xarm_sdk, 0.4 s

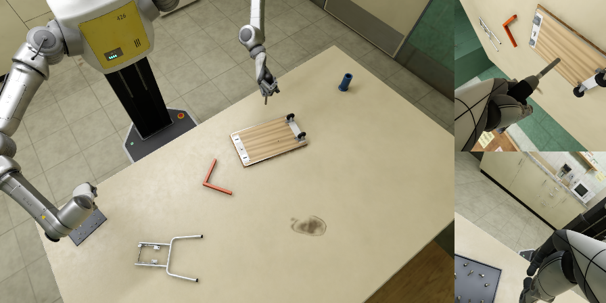R 511 -412 862, -5 5 -100, -100 7 5, 0, tips 18 40 122, 19 60 123, 7 47 79, -11 44 70. L 596 446 1023, 84 49 -24, -36 83 42, 0, tips 25 -80 122, 25 -85 105, 5 -62 92, -13 -53 86. Base. Camera 1122 -135 1894, -41 23 -88, 57 82 -5
right.set_servo_cartesian([511.1, -411.7, 862.2, 177.1, 3.0, -94.1])
right.set_gripper_position(0)
right.move_thumb(18.0, 39.9, 121.6)
right.move_index(19.2, 60.0, 123.4)
right.move_middle(7.1, 46.6, 78.9)
right.move_ring(-10.6, 43.6, 70.3)
left.set_servo_cartesian([596.3, 446.4, 1023.1, 119.7, 61.3, 146.6])
left.set_gripper_position(0)
left.move_thumb(24.5, -80.2, 121.9)
left.move_index(25.2, -85.4, 105.0)
left.move_middle(5.4, -61.8, 92.1)
left.move_ring(-12.8, -52.6, 86.0)
base.move(0.0, 0.0, 0.0)

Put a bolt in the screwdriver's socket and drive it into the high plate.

right.set_servo_cartesian([504.6, -469.6, 839.9, 178.8, -3.6, -90.5])
right.move_thumb(17.6, 39.1, 122.3)
right.move_index(18.6, 61.9, 124.1)
right.move_middle(7.1, 46.9, 80.6)
right.move_ring(-10.6, 43.7, 71.4)
left.set_servo_cartesian([596.0, 446.2, 1023.7, 120.3, 61.3, 147.1])
left.move_thumb(28.6, -95.4, 109.7)
left.move_index(25.2, -78.9, 103.8)
left.move_middle(5.3, -60.1, 89.4)
left.move_ring(-12.9, -52.3, 83.3)
base.move(0.0, -0.2, 0.0)
